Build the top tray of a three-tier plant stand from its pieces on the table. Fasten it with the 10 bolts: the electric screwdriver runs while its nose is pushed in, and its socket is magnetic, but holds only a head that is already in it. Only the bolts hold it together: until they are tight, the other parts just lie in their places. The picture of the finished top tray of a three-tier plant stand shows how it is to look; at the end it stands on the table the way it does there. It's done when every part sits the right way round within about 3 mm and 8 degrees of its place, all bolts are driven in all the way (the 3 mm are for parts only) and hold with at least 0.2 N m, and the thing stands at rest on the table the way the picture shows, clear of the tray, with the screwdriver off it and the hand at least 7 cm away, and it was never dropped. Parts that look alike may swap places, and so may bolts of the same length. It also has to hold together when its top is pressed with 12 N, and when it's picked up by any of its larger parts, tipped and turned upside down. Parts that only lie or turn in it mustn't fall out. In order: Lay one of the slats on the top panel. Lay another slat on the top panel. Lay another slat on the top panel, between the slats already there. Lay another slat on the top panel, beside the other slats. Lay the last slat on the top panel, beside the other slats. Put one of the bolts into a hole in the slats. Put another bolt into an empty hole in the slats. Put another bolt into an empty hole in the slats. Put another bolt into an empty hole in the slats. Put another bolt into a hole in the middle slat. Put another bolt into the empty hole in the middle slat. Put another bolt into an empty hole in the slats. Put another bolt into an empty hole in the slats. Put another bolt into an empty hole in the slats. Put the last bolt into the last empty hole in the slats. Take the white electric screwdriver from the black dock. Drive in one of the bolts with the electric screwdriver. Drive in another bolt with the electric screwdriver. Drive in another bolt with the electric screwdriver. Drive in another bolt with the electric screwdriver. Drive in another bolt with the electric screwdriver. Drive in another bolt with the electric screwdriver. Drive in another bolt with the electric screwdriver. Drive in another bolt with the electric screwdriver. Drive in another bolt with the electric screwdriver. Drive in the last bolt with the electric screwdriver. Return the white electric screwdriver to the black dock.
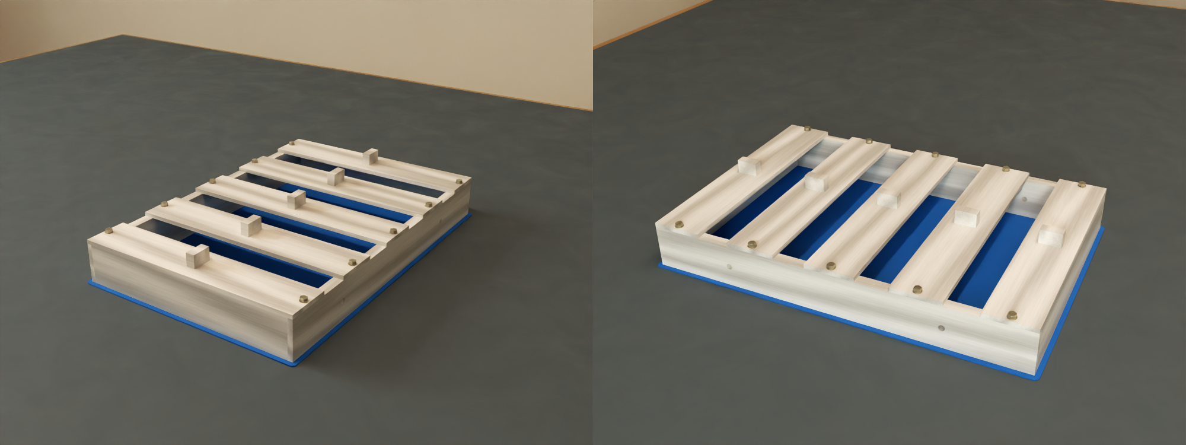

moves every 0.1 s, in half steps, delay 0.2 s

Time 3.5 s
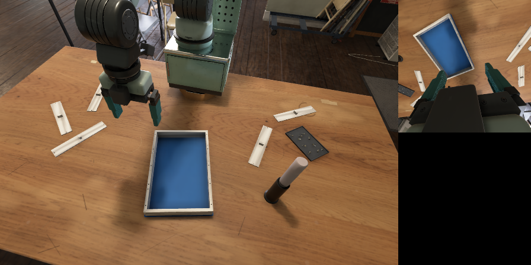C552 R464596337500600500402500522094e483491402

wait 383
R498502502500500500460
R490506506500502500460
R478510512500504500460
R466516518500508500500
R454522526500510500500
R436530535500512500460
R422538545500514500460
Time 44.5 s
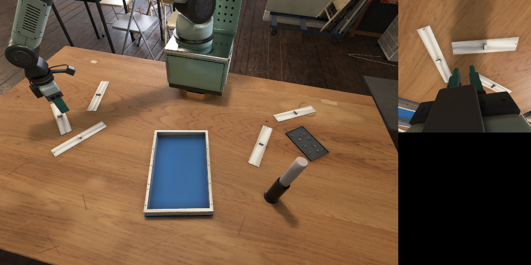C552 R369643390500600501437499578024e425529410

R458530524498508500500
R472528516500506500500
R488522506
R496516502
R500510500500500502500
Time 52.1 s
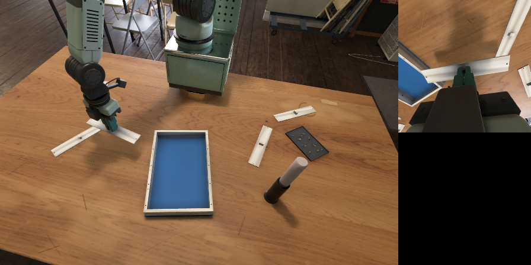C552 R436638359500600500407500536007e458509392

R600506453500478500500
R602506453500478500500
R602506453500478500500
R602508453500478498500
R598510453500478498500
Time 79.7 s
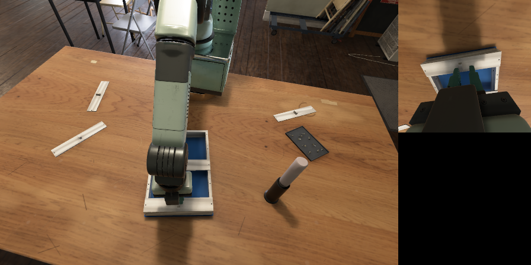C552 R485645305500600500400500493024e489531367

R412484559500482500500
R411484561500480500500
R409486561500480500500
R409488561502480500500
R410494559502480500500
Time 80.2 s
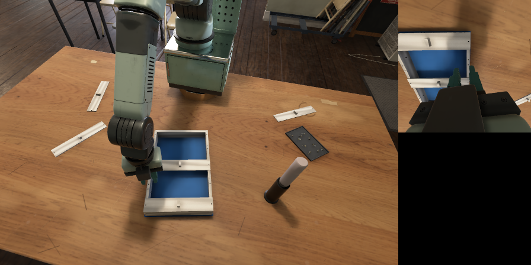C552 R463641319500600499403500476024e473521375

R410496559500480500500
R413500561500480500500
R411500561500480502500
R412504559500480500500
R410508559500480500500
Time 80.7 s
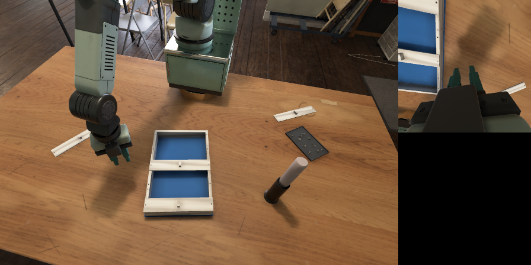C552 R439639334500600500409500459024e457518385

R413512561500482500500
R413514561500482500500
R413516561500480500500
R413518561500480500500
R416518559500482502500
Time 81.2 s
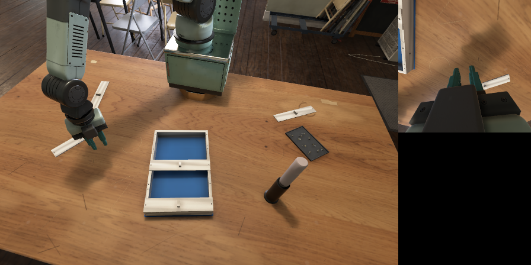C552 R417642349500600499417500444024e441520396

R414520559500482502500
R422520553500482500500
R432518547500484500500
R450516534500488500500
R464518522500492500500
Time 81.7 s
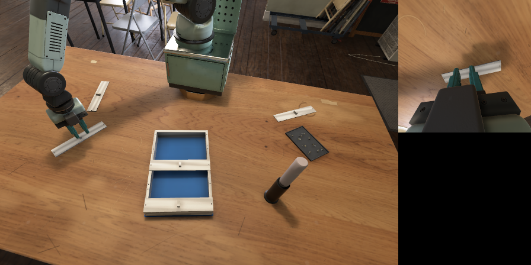C552 R394647365500600500429500430024e428527406

R478520514
R490518506
R498512502
hold
hold
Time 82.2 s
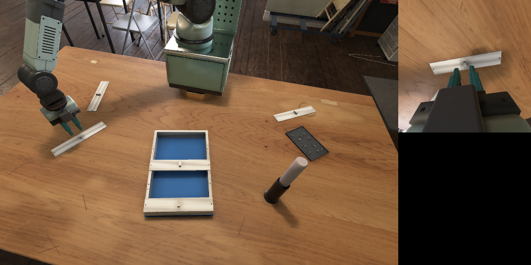C552 R389651368500600500431500427024e424531409

R500500500
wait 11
R500502500
R500506500
R500512498
R498524498
R498532500
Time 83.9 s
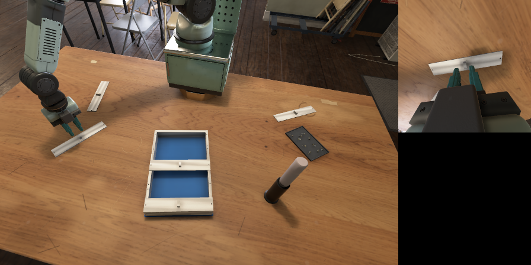C552 R389653368500600500431500428024e424532408

R500534502
R500526500
R500520500
R498512500
R500508500
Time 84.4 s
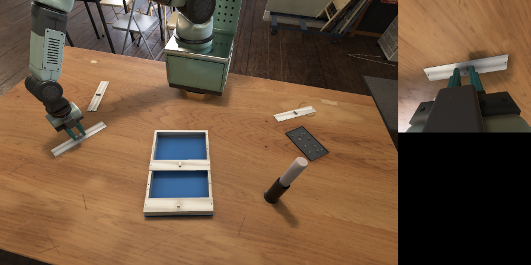C552 R389660368500600500431500428024e423538407

hold
hold
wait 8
R500500500500502500476
hold
hold
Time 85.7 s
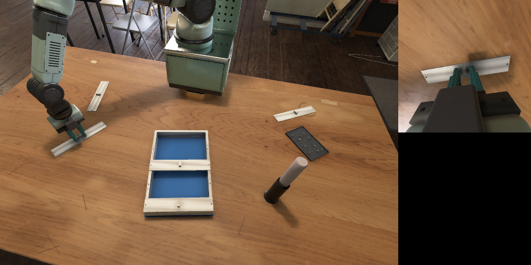C552 R389661368500600500431500428020e423538407

hold
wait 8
R500496500
R500486500
R506472498
R514456494500502500500
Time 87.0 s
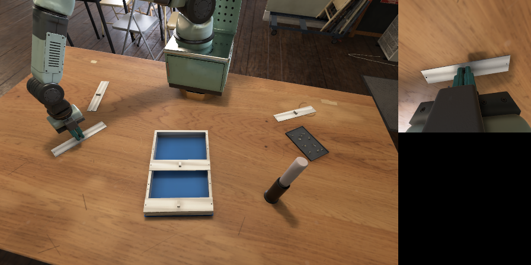C552 R389660368500600500430500428007e423538407

R534448482500508500500
R558448472500512500500
R580456459502516500500
R590464455502520500500
R596472451500522500500e568460451
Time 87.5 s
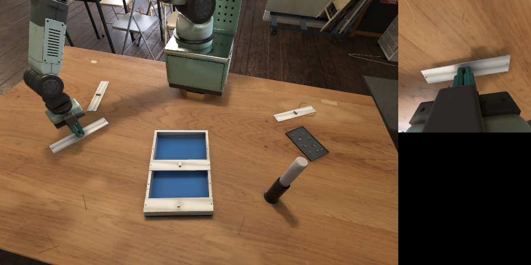C552 R400648363499600499425499434007e431525403

R600474449500522500500
R600476449500522498500
R600476451500522498500
R598480449500522500500
R600484447500522500500
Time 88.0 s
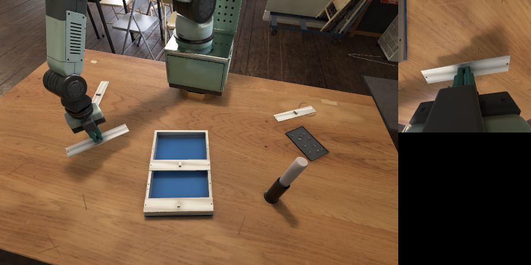C552 R425641350500600500414500450007e448516392

R602488447500522500500
R604492449500522500500
R606498447500522500500
R602502449500522498500
R602506449500522498500
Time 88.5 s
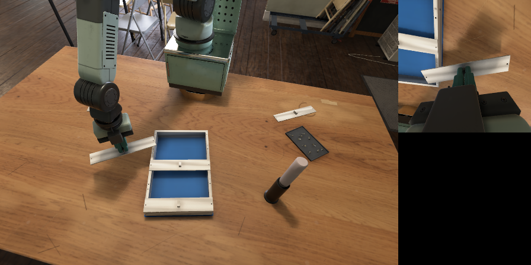C552 R451638338499600500405499468007e467514383

R604508449500524500500
R604510449500522500500
R598512449500522500500
R586514455500520500500
R574516463500516500500
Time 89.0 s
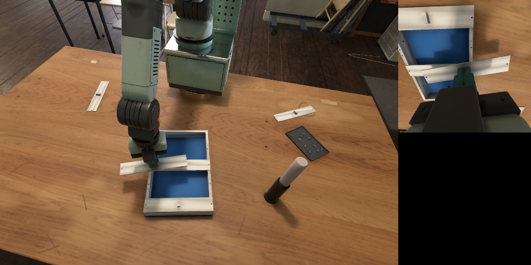C552 R474640326500600500401500485007e486518375

R556518472498512500500
R534524480498508500500
R516526488
R506524496
R502516498
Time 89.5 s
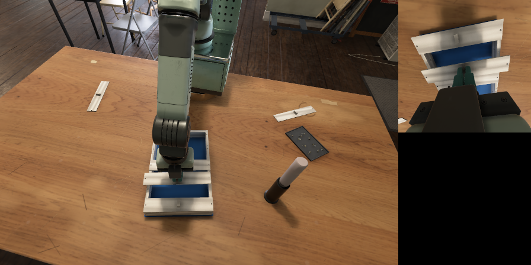C552 R489645318500600499400500497007e495524370

hold
hold
hold
hold
hold
hold
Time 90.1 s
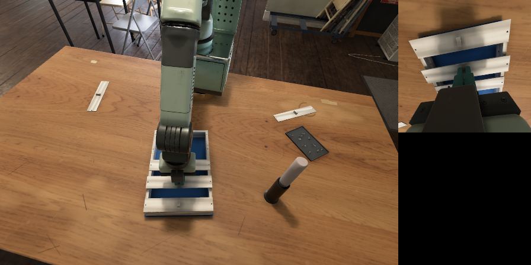C552 R489648318500600499400500497007e495525369

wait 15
R500504500
R500510500
R500514500
R500512500
R500510500
R500508500
R500508500
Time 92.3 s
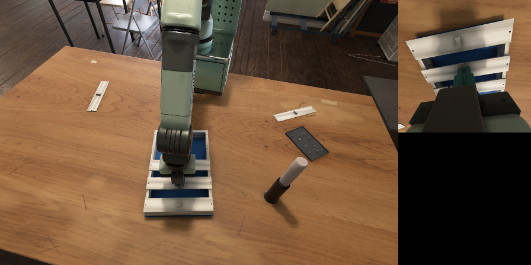C552 R489651318500600499400500497007e494527368

hold
R500504500
hold
R500504502500500500500
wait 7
R500504500500500500517
hold
R500502502
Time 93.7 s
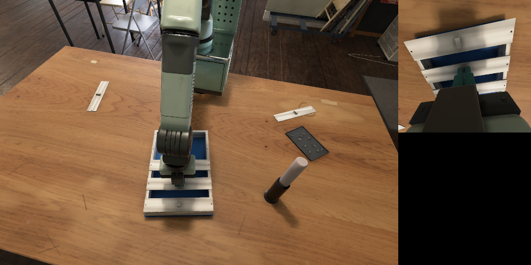C552 R489651318500600499400500497007e494528368

hold
R500498500
hold
hold
hold
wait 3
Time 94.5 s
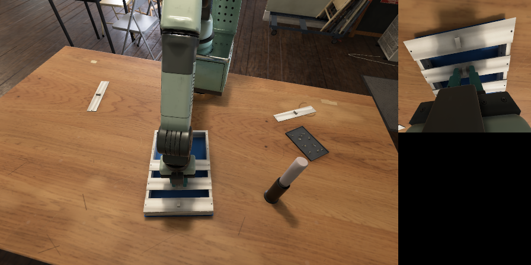C552 R489651318500600499400500497024e494528368

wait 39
R500492500
R502484500
R512474508
R528470520502498500500
R550470536500496500500
R570478549500494500500
R589482561500494500500
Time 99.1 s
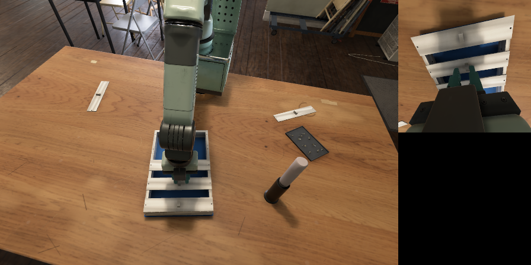C552 R494645322500600500400500496024e498522371

R591484563502494500500
R593486565500494500500
R591488563500494500500
R595488567500492500500
R589488563502492500500
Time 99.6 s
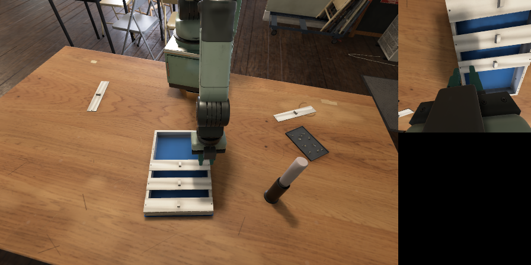C552 R518641338500600499400500490024e513512379

R593490567
R591494567500494500500
R593496565500492500500
R597498567500492498500
R595500563500494498500
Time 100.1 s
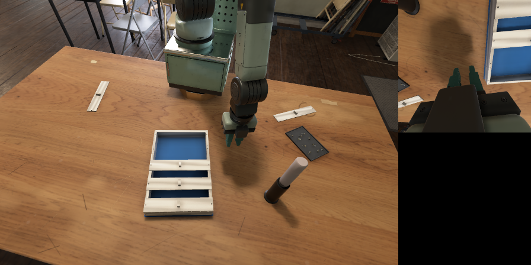C552 R538639354500600499401499485024e529507389

R595502563500494500500
R597506565502494500500
R593508565502494500500
R593510565500492500500
R595510567500492500500
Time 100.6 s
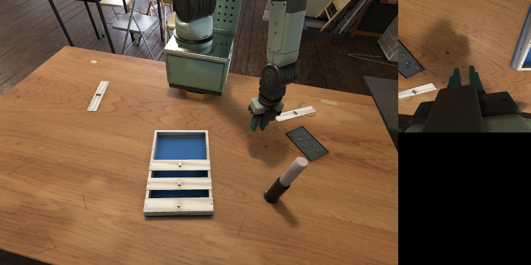C552 R565640372500600500402500479024e545507400

R591512565500494500500
R593514567500494500500
R595516567500492498500
R593516567500492498500
R593514565500494500500
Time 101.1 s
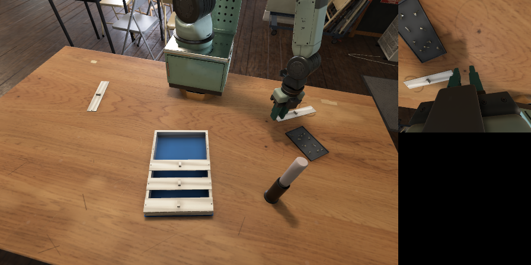C552 R588643389500600500404500473024e561512414

R593516565500494500500
R582514557500494500500
R568514549
R552516538500496498500
R538518526
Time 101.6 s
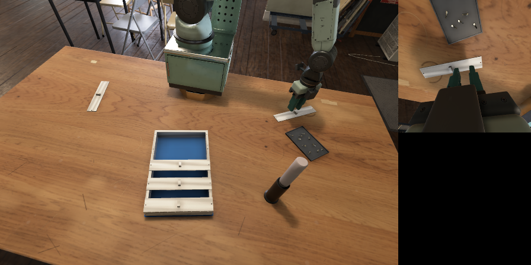C552 R609647405499600499405499468024e572519427

R520518512
R510518506
R500512502
R500504500
hold
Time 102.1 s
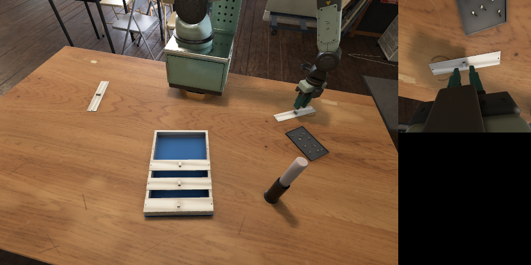C552 R615651409500600500406500467024e576524429

hold
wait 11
R500504500
R500510500
R500522502
R500532502
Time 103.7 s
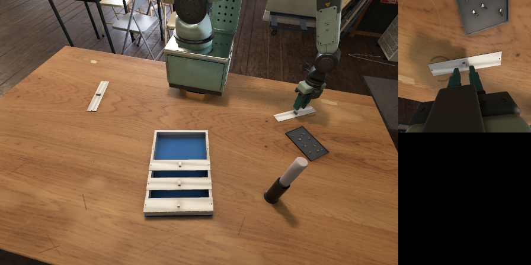C552 R615652409501600499406500467024e576524429

R500532502
R500528500
R500522500
R500516500
hold
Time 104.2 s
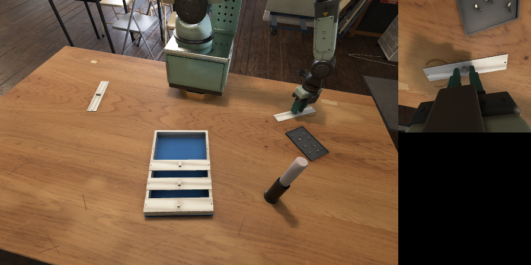C552 R615660409501600500406500467024e578530427

hold
hold
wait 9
R500502500500500500476
hold
hold
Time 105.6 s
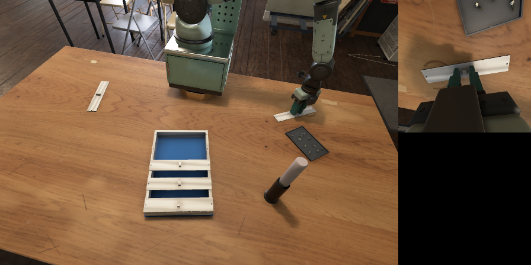C552 R615661409501600500406500467024e579531427

hold
hold
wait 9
R500498500
R500490500
R498478498
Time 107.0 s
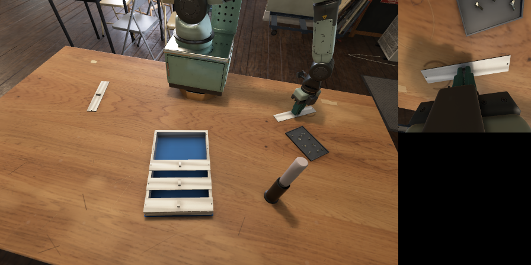C552 R615660409501600500406500467007e579531427

R492464496
R480456490
R458452476500504502500
R436456465500506502500
R418462455500506500500
